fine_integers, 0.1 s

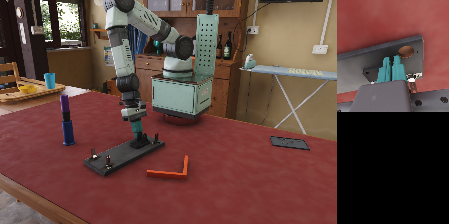R 358 -14 798, 6 27 -96, -98 22 1, 6. Camera 1125 572 1240, -82 -47 -33, -51 86 2
35824,-1440,79833,-18174,22782,2627,597

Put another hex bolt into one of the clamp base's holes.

35823,-1441,79835,-18178,22777,2632,0
